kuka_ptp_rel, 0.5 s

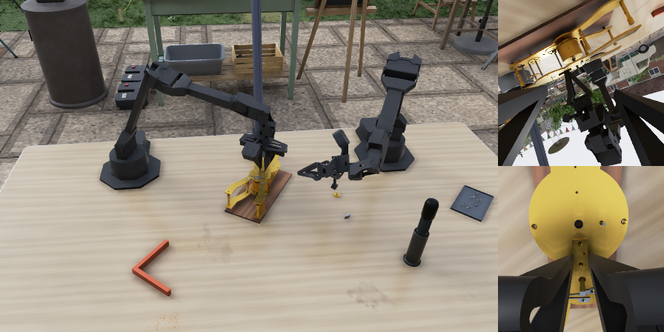R joints 72 27 78 0 76 -76, 209 -15 93, 0 0 -100, 53 85 0, 13. L joints 31 17 112 78 74 22, 300 101 139, -41 -85 -33, 70 -53 49, 66. Camera 1282 -183 918, -79 9 -60, 11 99 0

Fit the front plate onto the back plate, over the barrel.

R: PTP_REL {A1 0.00, A2 0.19, A3 0.39, A4 -0.02, A5 -0.76, A6 0.00}
R: GRIP(3.0)
